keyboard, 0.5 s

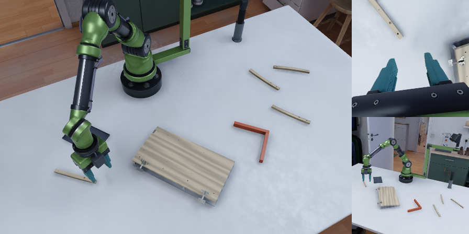R -241 868 426, 6 100 -6, 65 0 76, 54. Camera 967, 0 81 59, 100 0 0

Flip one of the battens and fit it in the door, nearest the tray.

> a47 f19 w8 q22 z4
